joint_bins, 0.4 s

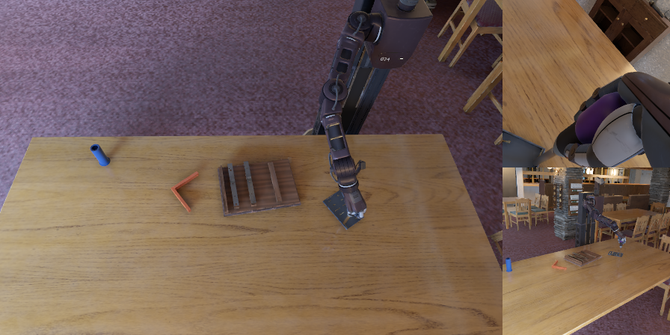R joints 75 29 -87 36 108 -45 -26, 677 -214 154, -5 12 -99, 92 40 0, 23, tips 12 20 104, 20 55 105, 6 57 105, -8 36 47, -18 35 43. Torso joints 710. Base. Camera 1120 -623 1180, -52 4 -85, 4 100 2

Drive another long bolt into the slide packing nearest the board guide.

128 129 128 129 128 128 129 24 129 128 128 128 128 128 128 128 128 128 128 128 128 128 128 128 128 128 128
